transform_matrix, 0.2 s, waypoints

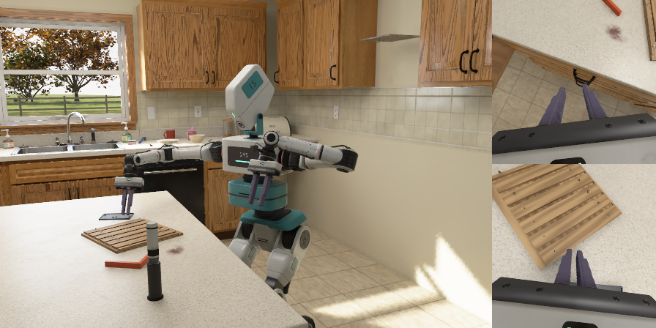R 543 -391 53, 43 29 -86, 62 -79 5, 11. L 419 268 171, 42 0 -91, 0 -100 0, 40. Base. Camera 1758 1255 594, -78 -60 -16, -61 79 -1
right matrix: 0.659 0.617 0.431 0.543 0.549 -0.786 0.285 -0.391 0.515 0.049 -0.856 0.053; gripper: 0.011
left matrix: 0.906 -0.004 0.424 0.419 -0.004 -1.000 -0.002 0.268 0.424 0.000 -0.906 0.171; gripper: 0.040
base: 0.000 0.000 0.000

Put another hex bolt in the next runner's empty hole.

right matrix: 0.734 0.589 0.337 0.542 0.572 -0.805 0.160 -0.442 0.365 0.075 -0.928 0.052
left matrix: 0.906 -0.004 0.423 0.419 -0.004 -1.000 -0.002 0.268 0.423 0.000 -0.906 0.171
